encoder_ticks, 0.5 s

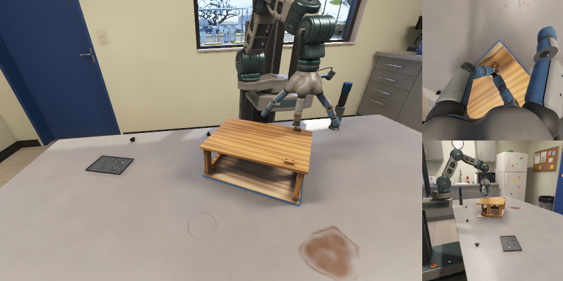R joints 71 -80 22 96 -1 62 41, 512 -95 174, 0 1 -100, 85 -53 0, 10, tips 0 -15 158, 112 0 148, 0 15 158, -111 0 148. Torso joints 555. Base. Camera 1072 -433 448, -86 7 -51, 10 99 -4
2857,1143,2299,3136,2038,2756,2515,10,0,-15,158,112,0,148,0,15,158,-111,0,148,555,0,0,2048

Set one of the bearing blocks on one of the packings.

2849,1142,2305,3143,2044,2740,2516,0,0,-11,156,112,0,148,0,9,155,-112,0,148,551,0,0,2048
